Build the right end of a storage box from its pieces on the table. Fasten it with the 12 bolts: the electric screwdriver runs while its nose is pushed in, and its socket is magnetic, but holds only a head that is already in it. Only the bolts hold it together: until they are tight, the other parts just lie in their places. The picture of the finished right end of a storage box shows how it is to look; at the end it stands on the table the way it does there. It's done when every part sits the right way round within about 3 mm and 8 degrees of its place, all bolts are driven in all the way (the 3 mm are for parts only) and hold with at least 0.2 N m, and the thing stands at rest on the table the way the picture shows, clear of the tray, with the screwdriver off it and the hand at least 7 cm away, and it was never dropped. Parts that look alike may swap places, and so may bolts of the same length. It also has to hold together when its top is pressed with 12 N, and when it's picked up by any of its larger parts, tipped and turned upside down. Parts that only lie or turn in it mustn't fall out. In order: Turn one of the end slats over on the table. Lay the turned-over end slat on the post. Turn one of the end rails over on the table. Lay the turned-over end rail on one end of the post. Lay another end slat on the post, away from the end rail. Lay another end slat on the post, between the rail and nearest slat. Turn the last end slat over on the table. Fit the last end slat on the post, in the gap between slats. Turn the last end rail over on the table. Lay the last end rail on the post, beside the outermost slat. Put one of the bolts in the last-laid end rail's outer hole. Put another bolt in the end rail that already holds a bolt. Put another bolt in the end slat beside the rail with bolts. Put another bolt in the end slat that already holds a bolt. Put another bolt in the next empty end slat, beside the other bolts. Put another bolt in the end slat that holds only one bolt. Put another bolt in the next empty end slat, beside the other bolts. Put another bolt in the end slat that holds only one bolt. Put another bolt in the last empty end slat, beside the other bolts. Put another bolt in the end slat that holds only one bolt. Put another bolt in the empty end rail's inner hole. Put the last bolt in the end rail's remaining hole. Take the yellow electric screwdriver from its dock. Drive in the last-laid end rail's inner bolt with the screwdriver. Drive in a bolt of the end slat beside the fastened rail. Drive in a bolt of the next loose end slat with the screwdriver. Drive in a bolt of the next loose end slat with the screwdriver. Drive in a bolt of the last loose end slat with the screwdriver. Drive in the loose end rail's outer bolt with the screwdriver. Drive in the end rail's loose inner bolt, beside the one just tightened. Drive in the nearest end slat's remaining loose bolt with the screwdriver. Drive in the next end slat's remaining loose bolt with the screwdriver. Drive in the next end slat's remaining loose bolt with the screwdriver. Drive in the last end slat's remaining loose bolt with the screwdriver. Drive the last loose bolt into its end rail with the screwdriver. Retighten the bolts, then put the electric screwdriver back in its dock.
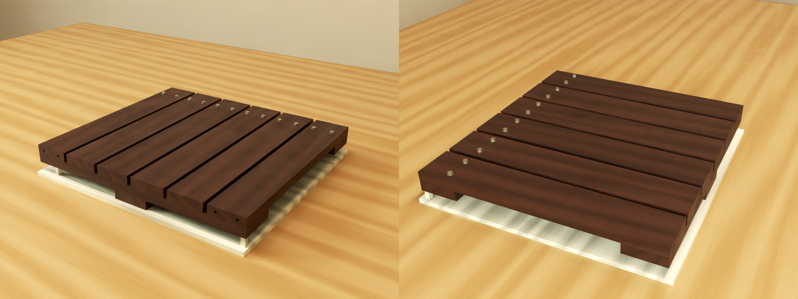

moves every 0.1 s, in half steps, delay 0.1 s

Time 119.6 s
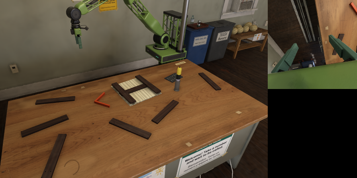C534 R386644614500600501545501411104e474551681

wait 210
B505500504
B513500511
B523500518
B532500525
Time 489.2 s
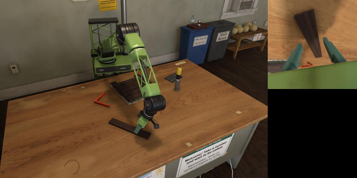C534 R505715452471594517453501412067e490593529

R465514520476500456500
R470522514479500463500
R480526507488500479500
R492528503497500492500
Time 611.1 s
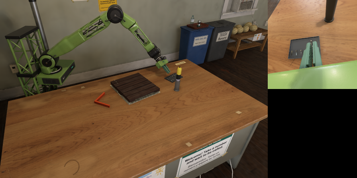C534 R575708609558564450433502426006e459584633

R398498460522506524500
R399498461523506523500
R400498463523506523500
R401500464523506523500
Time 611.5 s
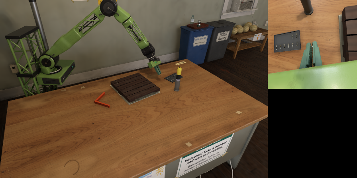C534 R553708601545580459430503429006e450569623

R403498466522506521500
R405496467522506521500
R406494468524506520500
R406496468523506518500
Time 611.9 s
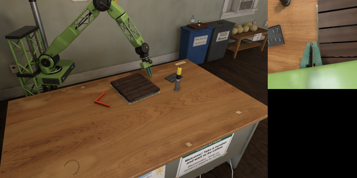C534 R532707593531591472427503432006e441559613

R405496469523506518500
R402498469524506520500
R401498464524506520500
R400498463524506520500
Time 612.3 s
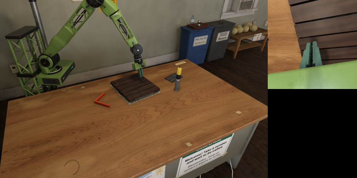C534 R511706586517598487423505436006e433551603

R400494466527506520500
R398490467527504520500
R398490467525504519500
R399490468525506519500
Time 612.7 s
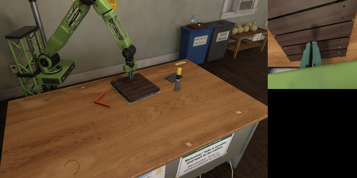C534 R490704578503600504420505440006e424546591

R409502471524506517500
R424516475522504514500
R454526486514502510500
R481530494
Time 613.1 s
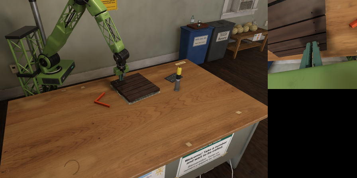C534 R470705572493597522417506444006e419544579

R496522501
R499508498
hold
hold
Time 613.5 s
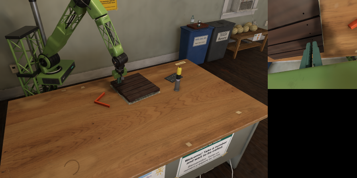C534 R467709571491597524417506445006e421547576

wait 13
R502504499
R504506499
R504508499
R504510499
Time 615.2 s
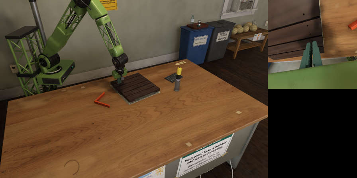C534 R468710571491597524417506445006e422547576

R503510500
R500508500
R500504500
R500506500
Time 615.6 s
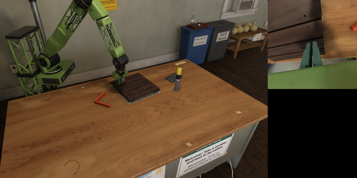C534 R468712571491597524417506445006e423548576

R501506502
R500500500
hold
hold
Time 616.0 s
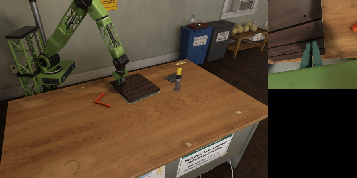C534 R469712571491597524417506445006e423549576

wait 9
R500502500
hold
R500504500
R500506500
R500500500
hold
hold
hold
hold
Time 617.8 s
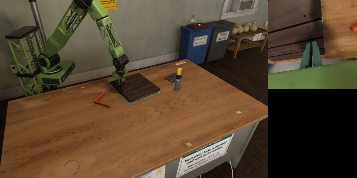C534 R468712571491597524417506445006e423549576

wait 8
R500498500
R498496501
hold
R497502500
R499504498
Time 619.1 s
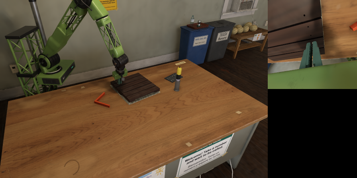C534 R468711571491597524417506445006e423548576

R500504500
R501504502
R500504500
R500506500
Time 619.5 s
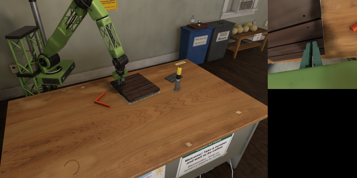C534 R468712571491597524417506445006e423549576

hold
hold
hold
hold
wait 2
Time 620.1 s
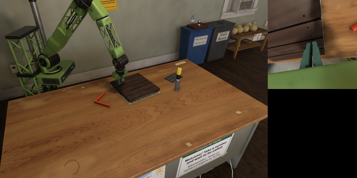C534 R468712571491597524417506445006e423549575

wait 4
R500502500
R500500500
R500498500
hold
hold
R502502499
R502504499
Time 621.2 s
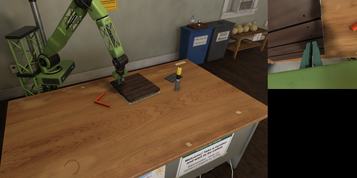C534 R468712571491597524417506445006e423548576

R500506500
R500506500
hold
hold
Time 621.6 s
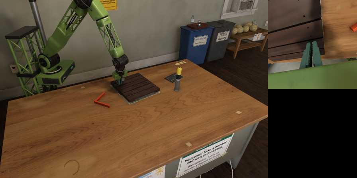C534 R468712571491597524417506445006e423549575

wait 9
R500504500
R500500500
R501498502
R500498503
R498500501
R500504500
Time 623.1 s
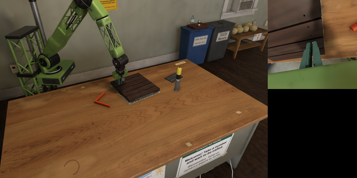C534 R468712571491597524417506445006e423548576

R500504500
R500504500
R500506500
hold
R500508500
